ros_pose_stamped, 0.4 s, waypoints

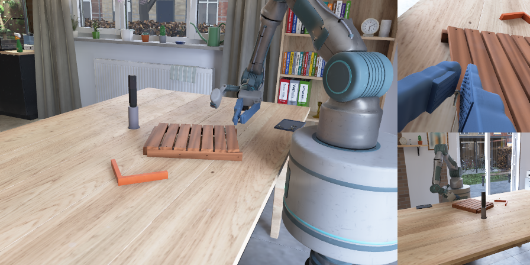R 378 -140 83, -7 89 -45, 100 8 -1, 6. Base. Camera 66 942 405, 37 -87 -32, -92 -40 3
pose: {position: {x: 0.3777, y: -0.1398, z: 0.0834}, orientation: {x: -0.580, y: -0.624, z: -0.354, w: 0.385}}
gripper: {position: 0.0057}
base: {forward: 0.0000, left: 0.0000, turn_left: 0.000}

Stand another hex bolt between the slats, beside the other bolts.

pose: {position: {x: 0.3978, y: -0.0794, z: 0.0718}, orientation: {x: -0.468, y: -0.687, z: -0.312, w: 0.459}}
gripper: {position: 0.0072}
